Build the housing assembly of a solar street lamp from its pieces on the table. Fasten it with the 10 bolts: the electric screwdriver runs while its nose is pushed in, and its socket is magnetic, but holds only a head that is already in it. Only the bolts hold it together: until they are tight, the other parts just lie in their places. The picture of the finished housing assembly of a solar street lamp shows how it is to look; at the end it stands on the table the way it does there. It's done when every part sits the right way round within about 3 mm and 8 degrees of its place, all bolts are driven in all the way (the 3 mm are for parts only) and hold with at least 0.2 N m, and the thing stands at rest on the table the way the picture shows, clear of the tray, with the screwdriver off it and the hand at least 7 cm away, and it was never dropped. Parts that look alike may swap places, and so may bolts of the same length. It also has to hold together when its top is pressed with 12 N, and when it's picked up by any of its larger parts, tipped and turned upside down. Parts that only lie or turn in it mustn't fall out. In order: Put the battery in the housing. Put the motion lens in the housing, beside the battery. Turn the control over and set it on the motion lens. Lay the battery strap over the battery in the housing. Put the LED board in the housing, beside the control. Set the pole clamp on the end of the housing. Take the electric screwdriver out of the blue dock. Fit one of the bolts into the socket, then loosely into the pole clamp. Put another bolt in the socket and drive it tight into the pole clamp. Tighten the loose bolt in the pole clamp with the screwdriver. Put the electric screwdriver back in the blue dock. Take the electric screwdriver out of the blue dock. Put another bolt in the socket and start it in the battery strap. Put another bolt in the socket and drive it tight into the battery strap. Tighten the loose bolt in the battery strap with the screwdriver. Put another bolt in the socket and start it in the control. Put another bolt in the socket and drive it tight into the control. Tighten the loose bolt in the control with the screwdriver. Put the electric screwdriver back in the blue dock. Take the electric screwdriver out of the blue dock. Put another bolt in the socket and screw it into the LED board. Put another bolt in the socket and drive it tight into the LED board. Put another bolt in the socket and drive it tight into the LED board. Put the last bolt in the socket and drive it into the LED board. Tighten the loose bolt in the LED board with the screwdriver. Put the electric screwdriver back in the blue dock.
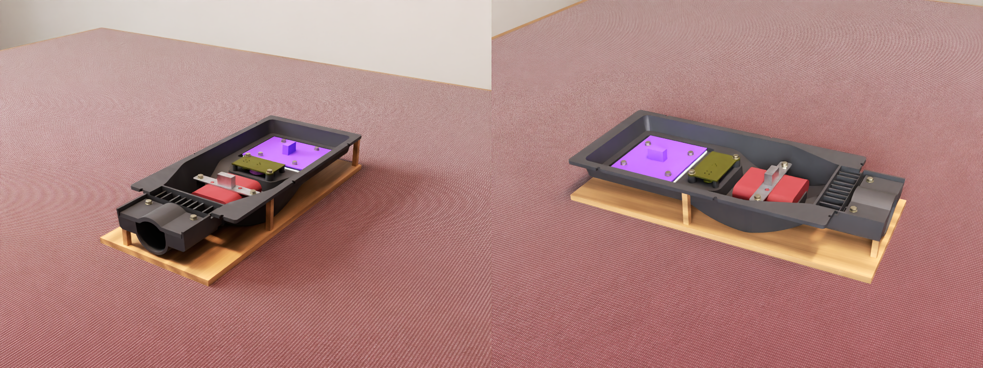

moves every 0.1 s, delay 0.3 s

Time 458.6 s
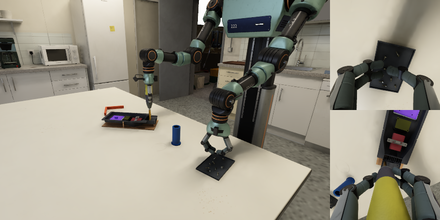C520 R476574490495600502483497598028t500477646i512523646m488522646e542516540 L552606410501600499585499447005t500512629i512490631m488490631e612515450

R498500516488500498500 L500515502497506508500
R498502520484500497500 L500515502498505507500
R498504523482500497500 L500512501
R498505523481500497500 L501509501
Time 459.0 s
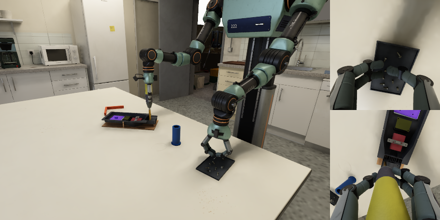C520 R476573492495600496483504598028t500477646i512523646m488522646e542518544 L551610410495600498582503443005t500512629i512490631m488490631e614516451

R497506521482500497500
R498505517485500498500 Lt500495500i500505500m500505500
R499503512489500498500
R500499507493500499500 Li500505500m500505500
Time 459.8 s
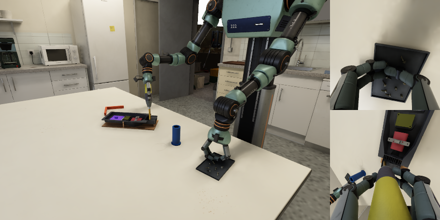C520 R474576504502590457484542589028t500478646i512523646m488522646e540519574 L551615410490599497580506440000t500507629i512495630m488495631e615517450

L501490501500501501500t500494497i500505498m500505498
L501487500t500494496i500506497m500505498
L502487500t500493496
L502488500t500492495i500507496m500506497
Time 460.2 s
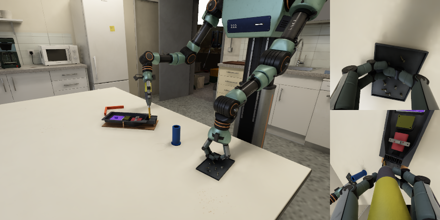C520 R474574504501591457484542589028t500478646i512523646m488522646e540518575 L551614410490599497580506440000t500505628i512496629m488498628e616517451

hold
hold
Lt500493495m500505497
hold
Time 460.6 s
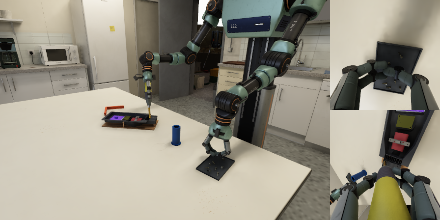C520 R474574504501590457484542589028t500478646i512523646m488522646e540518575 L551609410489599497579507439000t500505628i512496630m488498629e618519453

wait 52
Ri500479493
hold
hold
Ri500479492m500481493
hold
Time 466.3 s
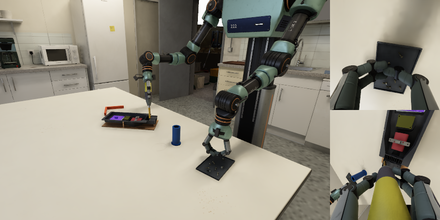C520 R474574504501590457484542589028t500478646i512523646m488522646e540518575 L551609410489599497579507439000t500505628i512496630m488499629e618519453

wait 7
L501498500
R502495498501500500500 L501489500500499500500
R502493495503500501500 L500478501500498500500
R502491494505500501500 L500480503502493501500
R502490495506500501500 L500490505505487502500
R504489492505499501500 L499497505507483503500
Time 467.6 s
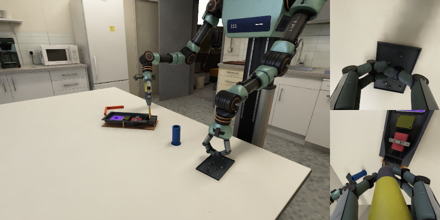C520 R474574503501591458484542589028t500478646i512523646m488522646e540518575 L551608410490599497580507440000t500505628i512496630m488499629e618520454

R506490488505499501500 L498499505507482503500
R508490486504498501500 L498500506507482503500
R508488486504497500500 L498500506507482503500
R511488485502496500500 L499499506507482503500
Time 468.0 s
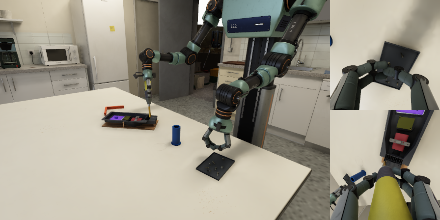C520 R475571501501593464483535592028t500478646i512523646m488522646e539519570 L550603412488599501588511453000t500505628i512496630m488499629e620521455

R512490484500496500500 L499498505507482502500
R515492483497495499500 L498498506508482502500
R516492482495494498500 L498498506509482502500
R516492482495494498500 L498498506508483501500
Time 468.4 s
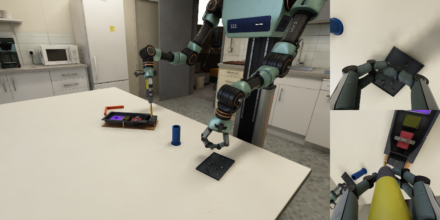C520 R478567495502595469480531593028t500478646i512523646m488522646e540520562 L549603415483598507596518479000t500505628i512496630m488499629e621521455

R516492482494494498500 L498498506508483501500
R517492482494494498500 L497498507509483501500
R518491483494494498500 L498498506509482501500
R517491482494494499500 L498497506509483500500
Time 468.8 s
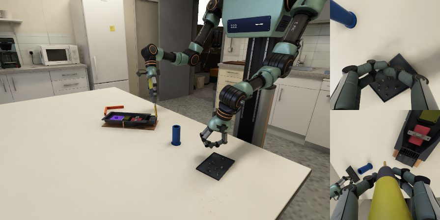C520 R484565487506593464473536589028t500478646i512523646m488522646e542520558 L547602418479597514598520506000t500505628i512496630m488499629e622521454

R517491482494494499500 L498497506509483500500
R517491482493494499500 L497496506509483500500
R517490483493494499500 L498497505509483500500
R516490484493494499500 L498496505509483500500
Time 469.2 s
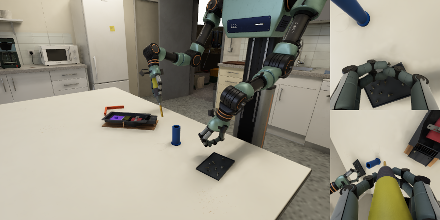C520 R490562479512590457467544583028t500478646i512523646m488522646e545521555 L545602421475595520593518532000t500505628i512496630m488499629e622521453

R517490483494494498500 L498496506510483499500
R516494483494494498500 L497496506510483499500i500507497
R516497482494494497500 L497496505510483499500
R515500483494494497500 L498496505510484499500t500493496i500506497
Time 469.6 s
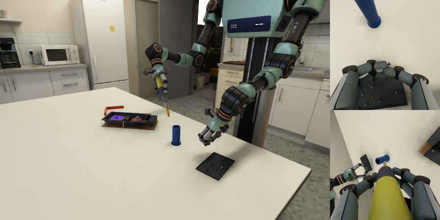C520 R497559471517585450461552576028t500478645i512523646m488522646e547522552 L543600424470592526582511555000t500505628i512496630m488499629e623522453

R515500483494494497500 L498495505511484499500t500494496m500503498
R513504485494494497500 L498495504511484499500i500505497
R512508485495494497500 L498495504511484498500
R511513487496495496500 L498495504511484498500
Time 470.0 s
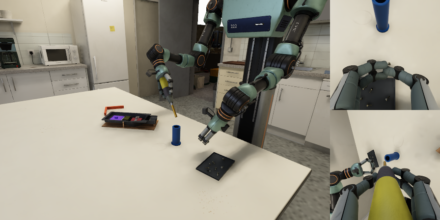C520 R504558464524580445457560567028t500478645i512523646m488522646e549522547 L541599426465589531567500574000t500505628i512497630m488499629e624522453

R511515487496495496500 L497494504511484498500
R510514488496496496500 L498495503511485498500
R510513489497496497500 L498494504512485497500
R509511492498497498500 L498494504512485497500
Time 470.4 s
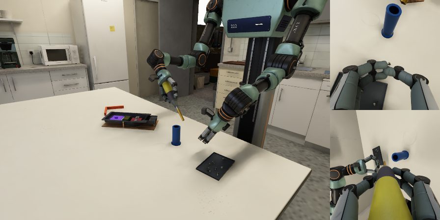C520 R508561458532575442454566560028t500478645i512523646m488522646e549521543 L540597428461585536551487585000t500505629i512497630m488498629e625522452

R509508494498498498500 L497494504512485497500
R509506495 L498494504511486498500
R508506495 L498494503511486498500
R506504495500500500500 L497499505509489498500
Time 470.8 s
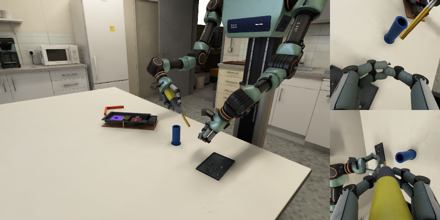C520 R513568452540570441455571553028t500478645i512523646m488522646e549520539 L538594429456580541528469591000t500505629i512497630m488498629e625522451

R504503497 L494505506506493498500
R502502498 L492508507
R502502498 L493507506
R502500499 L497505504
